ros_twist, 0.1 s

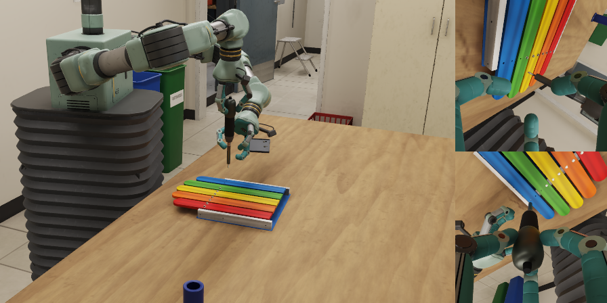R 461 -110 1029, -2 14 -99, -100 -8 1, 28, tips 0 -25 144, 18 9 143, -18 10 143. L 472 -43 871, -25 -77 -59, 62 -59 52, 50, tips 0 33 134, 28 -16 134, -28 -16 134. Base. Camera 621 -1565 1421, -10 94 -34, 99 12 2

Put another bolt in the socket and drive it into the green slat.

right_twist: {linear: {x: -0.040, y: -0.080, z: -0.089}, angular: {x: 0.03, y: -0.10, z: 0.47}}
right_gripper: {position: 0.013}
right_thumb: {thumb_x: 0.000, thumb_y: 0.000, thumb_z: 0.000}
right_index: {index_x: 0.000, index_y: 0.000, index_z: 0.000}
right_middle: {middle_x: 0.000, middle_y: 0.000, middle_z: 0.000}
left_twist: {linear: {x: -0.036, y: -0.083, z: -0.033}, angular: {x: 0.12, y: 0.12, z: -0.01}}
left_gripper: {position: 0.049}
left_thumb: {thumb_x: 0.000, thumb_y: 0.000, thumb_z: 0.000}
left_index: {index_x: 0.000, index_y: 0.000, index_z: 0.000}
left_middle: {middle_x: 0.000, middle_y: 0.000, middle_z: 0.000}
cmd_vel: {linear: {x: 0.000, y: 0.000}, angular: {z: 0.00}}
